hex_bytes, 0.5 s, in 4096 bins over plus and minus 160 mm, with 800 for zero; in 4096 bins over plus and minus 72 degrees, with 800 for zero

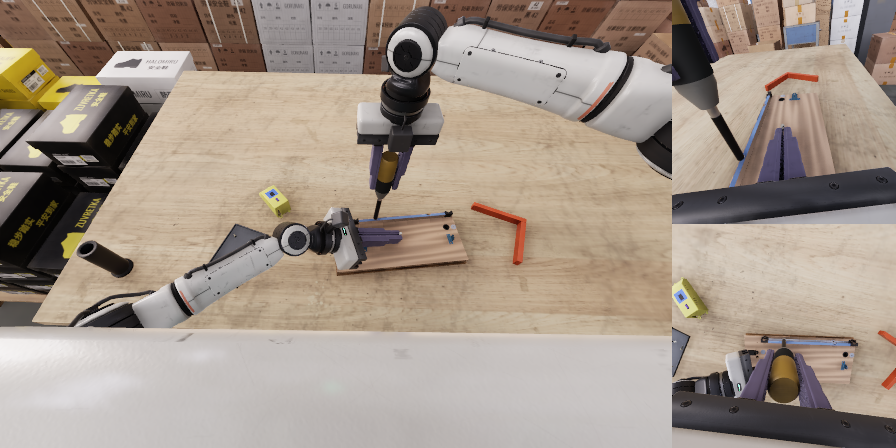R 99 421 358, 0 100 0, 100 0 -1, 34. L 140 556 301, 88 42 24, 26 0 -96, 2. Base. Camera 594, 0 86 52, 100 0 0

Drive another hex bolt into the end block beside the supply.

7338DA6227FE80076BCF786B80D7D4800800800FA3800800800
